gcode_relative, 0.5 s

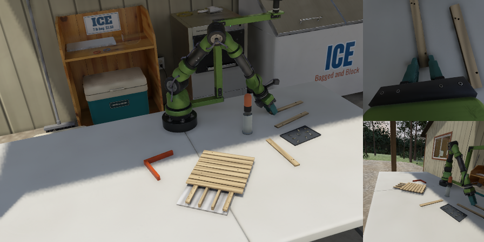R 85 446 778, -12 52 -85, 97 23 0, 29. Camera 1477 -346 1622, -85 20 -49, 27 96 -8

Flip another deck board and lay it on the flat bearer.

G91 G1 X0.0 Y0.0 Z0.0 A0.0 B0.0 C0.0 S23.0
